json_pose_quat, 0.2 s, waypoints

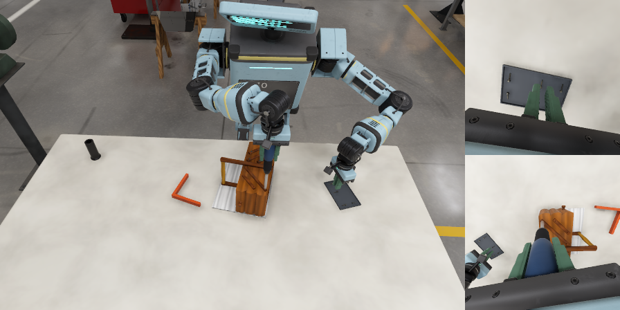R 570 -15 1090, 0 0 -100, 0 -100 0, 34. L 455 295 820, 0 0 -100, -95 -30 0, 11. Base. Camera 1283 -98 1823, -70 -4 -71, -5 100 0
{"right": {"position": [0.570, -0.015, 1.090], "rotation": [0.002, -1.000, -0.002, -0.002], "gripper": 0.034}, "left": {"position": [0.455, 0.295, 0.820], "rotation": [0.002, -0.806, 0.592, 0.000], "gripper": 0.011}, "base": [0.000, 0.000, 0.000]}

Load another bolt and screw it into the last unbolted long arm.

{"right": {"position": [0.570, -0.015, 1.088], "rotation": [0.000, -1.000, -0.002, -0.001], "gripper": 0.001}, "left": {"position": [0.454, 0.296, 0.804], "rotation": [0.002, -0.805, 0.594, 0.000]}}
